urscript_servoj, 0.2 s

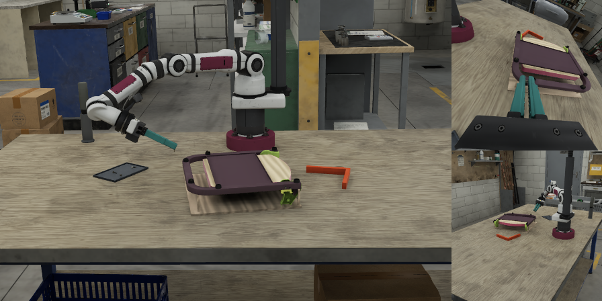R joints 51 78 38 -25 151 -38, 358 -222 112, 0 88 -47, 97 11 21, 6. Camera 2108 45 635, -95 -6 -29, -5 100 -3
servoj([0.8841, 1.3630, 0.6631, -0.4330, 2.6348, -0.6559])
rq_move(236)

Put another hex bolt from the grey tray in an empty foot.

servoj([0.8879, 1.3402, 0.7685, -0.2667, 2.5340, -0.4717])
rq_move(255)
